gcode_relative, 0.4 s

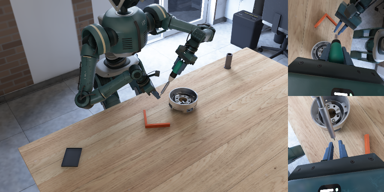R 370 -54 108, 24 50 -83, 91 -42 1, 18. L 413 42 252, -21 -45 -87, -98 13 17, 35. Base. Camera 1354 -945 1130, -61 50 -61, 64 77 -2

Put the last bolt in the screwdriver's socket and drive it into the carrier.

T1 G91 G1 X-12.7 Y-30.1 Z27.7
T2 G91 G1 X-2.3 Y20.1 Z10.0 A8.6 B-3.6 C-0.2 S15.2
